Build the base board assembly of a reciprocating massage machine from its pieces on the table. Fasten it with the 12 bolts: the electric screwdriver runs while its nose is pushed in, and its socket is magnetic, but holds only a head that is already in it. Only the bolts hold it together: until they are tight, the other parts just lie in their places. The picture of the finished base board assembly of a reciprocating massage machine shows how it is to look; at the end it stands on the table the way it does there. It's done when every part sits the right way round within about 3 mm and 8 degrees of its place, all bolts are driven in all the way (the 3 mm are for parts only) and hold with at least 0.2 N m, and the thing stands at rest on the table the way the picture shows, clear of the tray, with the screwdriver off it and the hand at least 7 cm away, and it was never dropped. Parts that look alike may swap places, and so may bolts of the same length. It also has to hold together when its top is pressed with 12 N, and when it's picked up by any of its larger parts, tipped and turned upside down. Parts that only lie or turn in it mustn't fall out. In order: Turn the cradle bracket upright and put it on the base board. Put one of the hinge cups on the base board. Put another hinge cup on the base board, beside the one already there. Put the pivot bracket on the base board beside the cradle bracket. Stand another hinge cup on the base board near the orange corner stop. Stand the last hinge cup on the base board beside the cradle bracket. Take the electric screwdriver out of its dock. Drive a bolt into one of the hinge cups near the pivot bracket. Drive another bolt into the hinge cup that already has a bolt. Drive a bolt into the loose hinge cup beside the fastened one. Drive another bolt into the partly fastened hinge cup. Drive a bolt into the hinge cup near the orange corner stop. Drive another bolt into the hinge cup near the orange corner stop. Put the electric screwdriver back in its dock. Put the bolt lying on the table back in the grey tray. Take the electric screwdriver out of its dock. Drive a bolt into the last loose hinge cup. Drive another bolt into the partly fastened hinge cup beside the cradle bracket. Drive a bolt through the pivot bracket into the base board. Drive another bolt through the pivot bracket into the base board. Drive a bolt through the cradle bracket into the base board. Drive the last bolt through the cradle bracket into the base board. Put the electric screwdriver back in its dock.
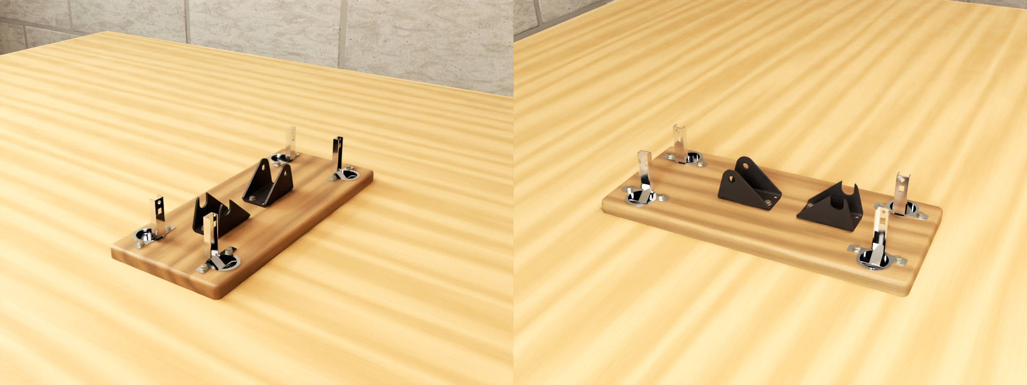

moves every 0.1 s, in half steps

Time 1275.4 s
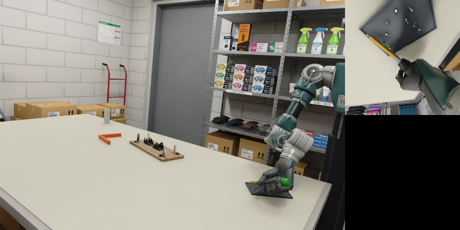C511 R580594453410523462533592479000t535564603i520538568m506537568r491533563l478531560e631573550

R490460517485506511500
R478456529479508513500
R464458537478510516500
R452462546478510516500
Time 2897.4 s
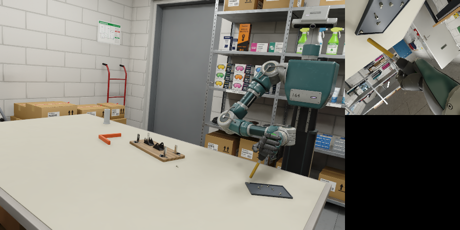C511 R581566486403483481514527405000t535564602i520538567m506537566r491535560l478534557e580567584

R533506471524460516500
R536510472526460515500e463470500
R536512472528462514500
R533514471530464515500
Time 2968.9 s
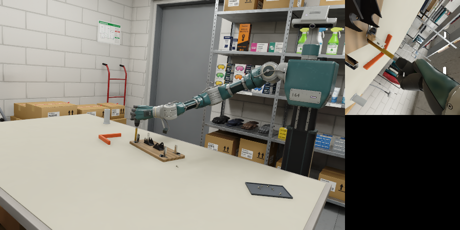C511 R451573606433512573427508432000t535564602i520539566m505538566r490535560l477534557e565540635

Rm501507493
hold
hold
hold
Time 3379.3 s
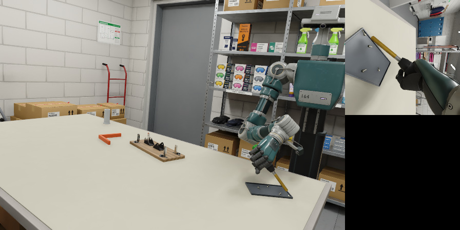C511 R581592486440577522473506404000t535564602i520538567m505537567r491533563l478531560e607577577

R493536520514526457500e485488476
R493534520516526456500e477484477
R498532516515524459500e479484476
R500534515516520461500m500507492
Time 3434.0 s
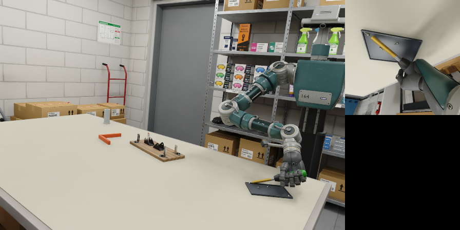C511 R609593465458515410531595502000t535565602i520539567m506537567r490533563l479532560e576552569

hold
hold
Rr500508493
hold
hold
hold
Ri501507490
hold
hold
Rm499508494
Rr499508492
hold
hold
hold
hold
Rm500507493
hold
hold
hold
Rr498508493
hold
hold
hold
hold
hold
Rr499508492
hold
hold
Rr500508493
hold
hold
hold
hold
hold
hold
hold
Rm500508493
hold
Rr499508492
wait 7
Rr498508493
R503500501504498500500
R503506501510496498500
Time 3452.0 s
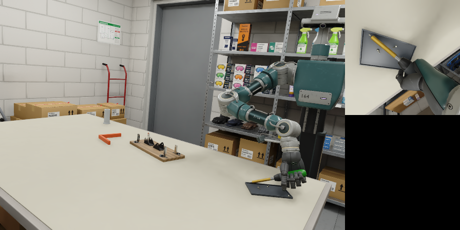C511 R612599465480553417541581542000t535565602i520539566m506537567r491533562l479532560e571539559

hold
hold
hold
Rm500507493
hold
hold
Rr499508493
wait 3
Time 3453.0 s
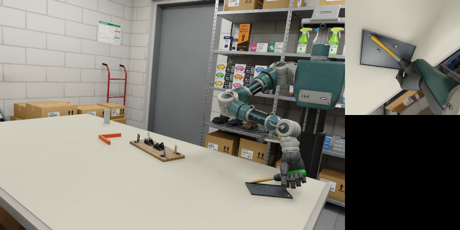C511 R612599465480553417541581542000t535565602i520539566m506537567r490533562l479532560e571539559

hold
Rr500508493
Rm499508493
hold
hold
hold
hold
hold
Ri500508491
Rr499508492
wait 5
Rm500508494
Rr498508493
hold
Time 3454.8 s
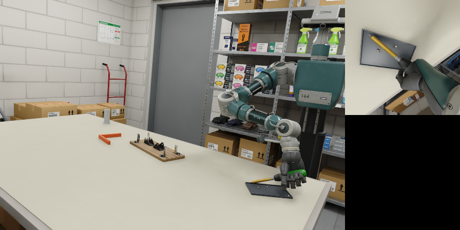C511 R612599465480553417541581542000t535565602i520539567m505537567r490533563l479532560e571539559

Rl500508489
hold
Ri501507490
Rm500507493
hold
Rr499508492
hold
hold
Rr500508493
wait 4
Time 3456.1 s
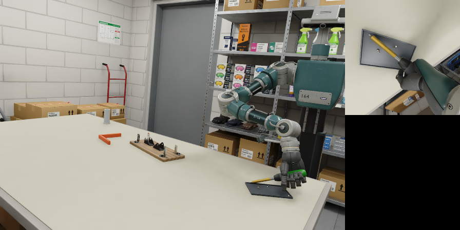C511 R612599465480553417541581542000t535565602i520539566m506537567r491533562l479532560e571539559

hold
hold
Rr499508493
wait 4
Rl500508490
hold
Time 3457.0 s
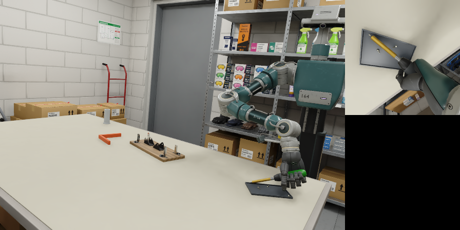C511 R612599465480553417541581542000t535565602i520539566m506537567r491533563l479532560e571539559

Rr498508493
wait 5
Rr499508492
hold
hold
hold
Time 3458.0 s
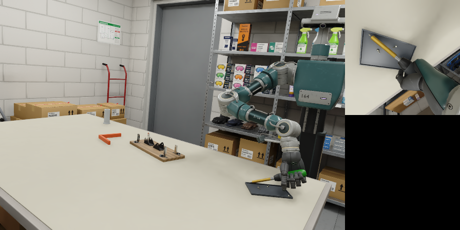C511 R612599465480553417541581542000t535565602i520539567m506537567r490533562l479532560e571539559

Rl499508489
Rr500508492
hold
hold
hold
Ri500508491
Rr499508493l500508489
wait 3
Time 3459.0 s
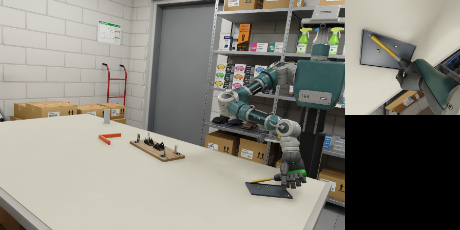C511 R612599465480553417541581542000t535565602i520539567m506537567r491533563l479532560e571539559

hold
Rm499508494
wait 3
Ri501507490
hold
Rr498508492
Rm500507493
hold
Rl500507488
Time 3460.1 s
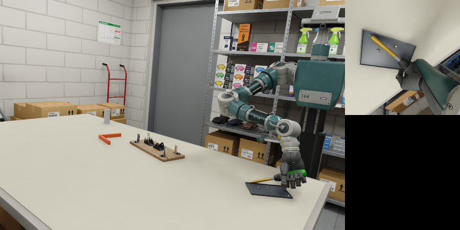C511 R612599465480553417541581542000t535565602i520539567m505537567r490533562l479532560e571539559

hold
hold
Rr499508493
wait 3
Rr500508493
hold
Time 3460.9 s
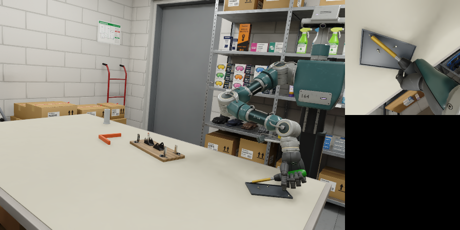C511 R612599465480553417541581542000t535565602i520539566m505537567r491533562l479531560e571539559

hold
hold
Rm500508493
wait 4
Rr499508493
hold
R503492501498502501500l500508489
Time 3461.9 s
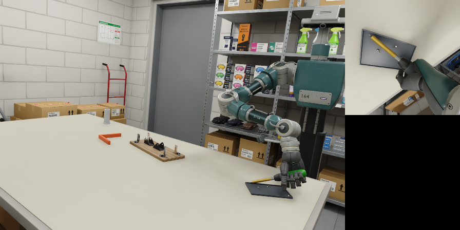C511 R612599465480553417541581542000t535565602i520539566m506537567r491533562l479531560e571539559

R500482500496504502500
R496468502489506500500
R492454501483508501500r498508493
R482450510478512499500
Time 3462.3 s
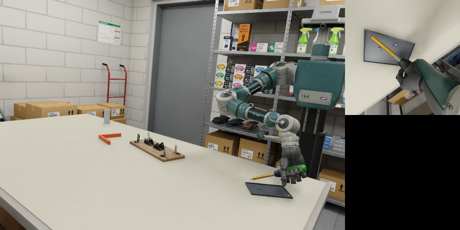C511 R611593465476546414542584533000t535565602i520539566m506537567r491533562l479532560e569539562

R469448520471516499500
R452454531465520500500
R441456540462524499500
R436462544462526499500
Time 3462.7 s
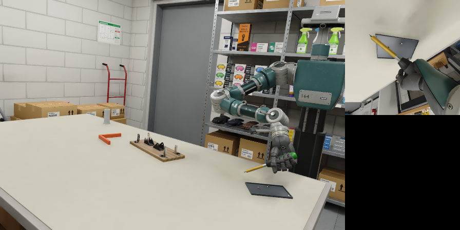C511 R600581471464524410547588505000t535565602i520539566m506537567r490533562l479532560e565540578

R435464547463526500500l499508489
R436466549465528500500r499508492
R435468552465528500500
R435470552468528501500
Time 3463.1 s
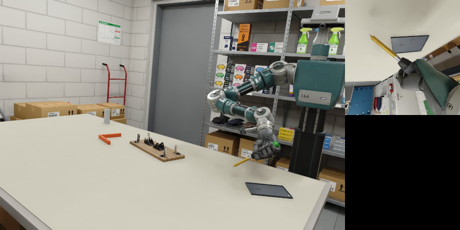C511 R584573481446500416545584471000t535565602i520539566m506537567r490533562l478531560e565542599

R434470550470528500500r500508493
R434472550471528499500
R436476553473530498500l500508489
R437476555473530498500
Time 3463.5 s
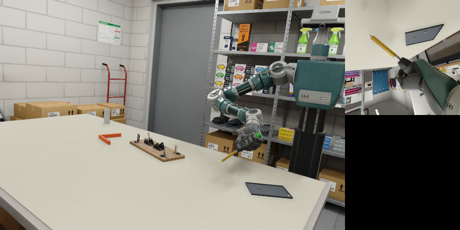C511 R568567493429484431537575445000t535565602i520539566m506537567r491533562l478532560e568542614

R435474558473530498500
R434476559476532499500
R432478559478532499500
R430480560477532497500r499508493
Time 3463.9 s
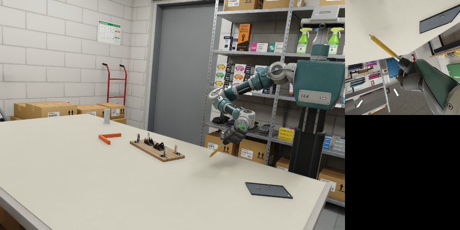C511 R553561507415475453523562425000t535565602i520539566m506537567r491533562l479532560e571541624

R433480561479532496500
R435482562481532497500
R435484562482532499500i500508491
R434486560484530498500
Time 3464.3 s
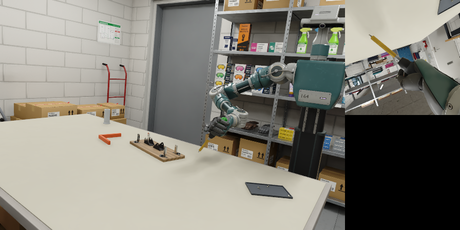C511 R537558521407471478505549413000t535565602i520539566m506537567r491533562l479532560e572537630

R436486560485530495500
R435486562485530495500r498508493
R434488565486528497500m499508494e493470514
R434488565488528497500
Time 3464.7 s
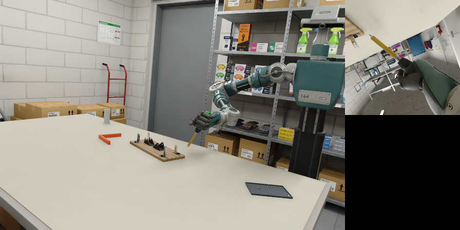C511 R524555534404472499489540409000t535565602i520539567m506537567r491533562l479532560e572532634

R432488566490530496500
R434488565490528496500l500508490
R436488564490526496500
R436490564491526495500
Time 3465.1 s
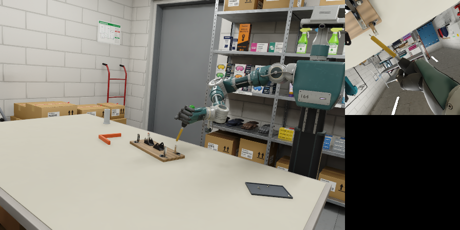C511 R506553551406476524469532410000t535565602i520539567m505537567r490533563l479532560e571526637

R436490564492524497500m500507493r499508492
R437490561492522497500
R437488561494522496500
R440492558494520496500i501507490
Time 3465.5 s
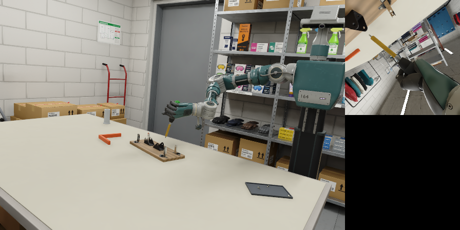C511 R492552566411480541455528415000t535565602i520539567m505537567r490533563l479532560e570521638

R447498553494518496500l499507489
R461512541496516495500r500508492
R478528525497516497500
R492540512497514497500e503542481
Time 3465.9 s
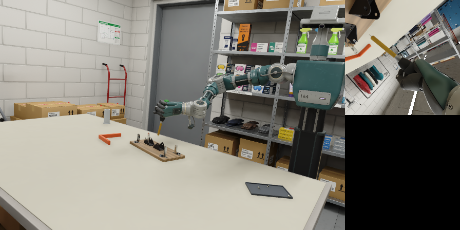C511 R483554575416483552446527420000t535565602i520539567m505537567r491533562l478532560e570524637

R498544505497512497500
R502536504497510499500
R503526503497506499500l500508489
R503512501497504499500
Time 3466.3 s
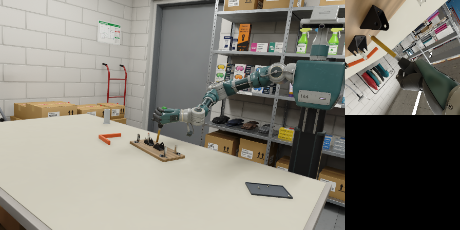C511 R482563576421485559439526425000t535565602i520539567m505537567r491533562l478532560e571532633

hold
R503498501499500498500r499508492
hold
hold
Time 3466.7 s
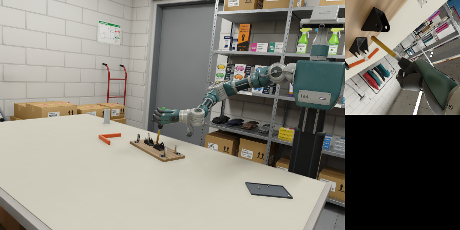C511 R482564577421486560439526425000t535565602i520539567m505537567r491533562l479532560e571532633

R504498498r498508493
hold
hold
hold
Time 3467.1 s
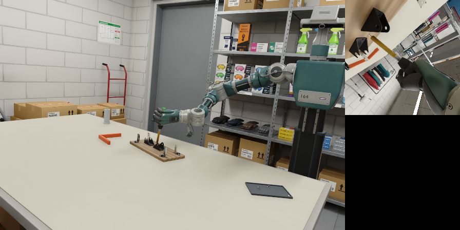C511 R482564576421486560439526425000t535565602i520539567m505537567r490533562l479532560e571533633

hold
Rl500507488
hold
hold
Ri500508490r499508492
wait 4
Rl499508489
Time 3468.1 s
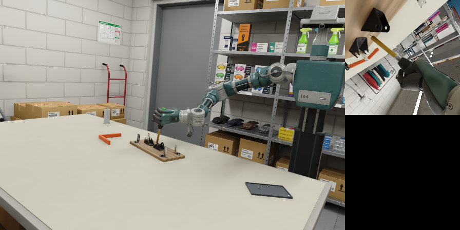C511 R482564576421486560439526425000t535565602i520539566m505537567r490533562l479531559e571533633

hold
Rr500508493
hold
hold
Rl500508490
Rr499508493
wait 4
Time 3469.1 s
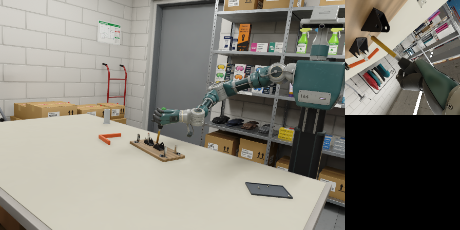C511 R482564576421486560439526425000t535565602i520539566m505537567r491533562l479532560e571533633

hold
hold
hold
Rr498508493
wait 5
Ri501507491m500507493
Rr499508492
hold
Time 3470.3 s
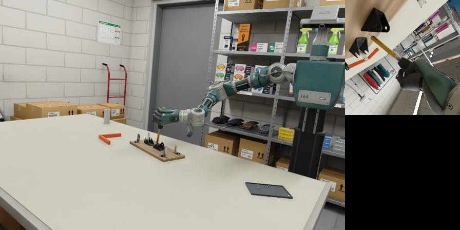C511 R482564576421486560439526425000t535565602i520539567m506537567r490533562l478532560e571533633

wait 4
Rr500508493
hold
hold
hold
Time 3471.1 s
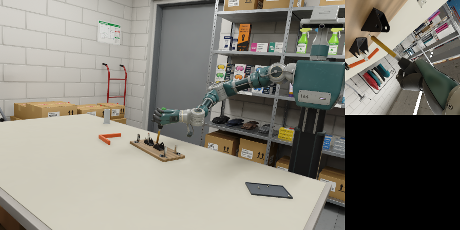C511 R482564576421486560439526425000t535565602i520539567m506537567r491533562l479532560e571533633

hold
hold
Rr499508493
Rm500508494
hold
hold
Rr498508492
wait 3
Rm499507493
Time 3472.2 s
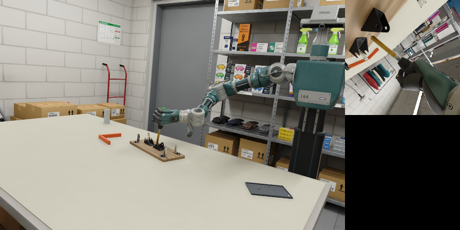C511 R482564576421486560439526425000t535565602i520539567m506537567r490533562l479532560e571533633

hold
hold
hold
Rr499508493
hold
hold
Ri500508490
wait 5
Rr500508493
Rl499507489
hold
hold
hold
hold
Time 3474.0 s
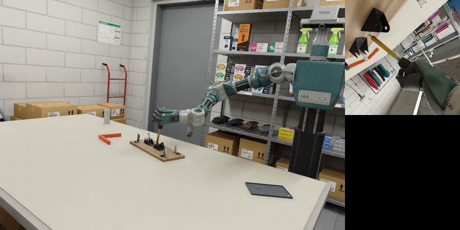C511 R482564576421486560439526425000t535565602i520539566m505537567r491533562l478532560e571533633

Rl500508489
Rr499508492
hold
hold
Rm500508494
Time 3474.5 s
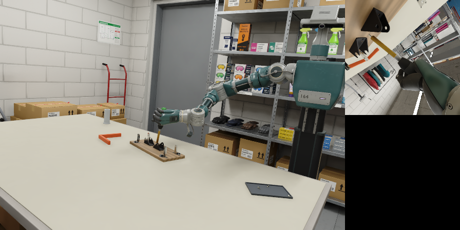C511 R482564576421486560439526425000t535565602i520539566m505537567r491533562l479532560e571533633

hold
Rr498508493
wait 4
Rm500507493
hold
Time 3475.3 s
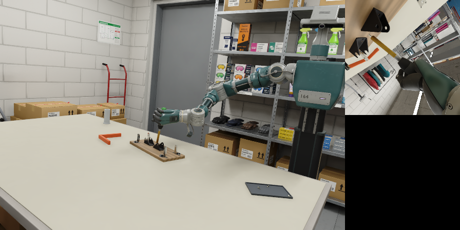C511 R482564576421486560439526425000t535565602i520539566m506537567r490533562l478532560e571533633

hold
Ri501508491
Rr499508492
R503498501
R504504500
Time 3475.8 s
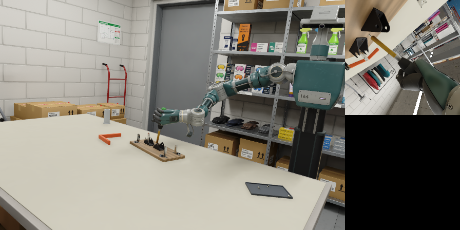C511 R482564576421486560439526425000t535565602i520539567m506537567r490533562l478532560e571533633

R505510502
R505512502
R504508500498500501500r500508493
R504506500
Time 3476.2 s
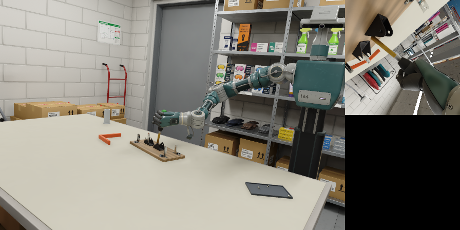C511 R482567577421486560439526425000t535565602i520539567m506537567r491533562l478532560e571534632

R504504500
R504500498
R503500497
Rr499508493
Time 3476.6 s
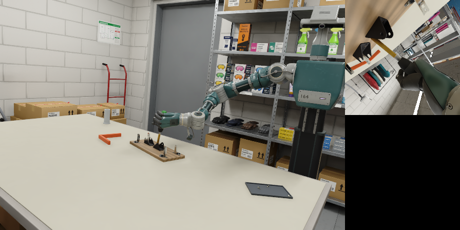C511 R482568576421486560438525425000t535565602i520539567m506537567r491533562l479532560e572535632

R503498501
R502496504497500499500
R501496506495500498500m499508493
R501496506495500498500
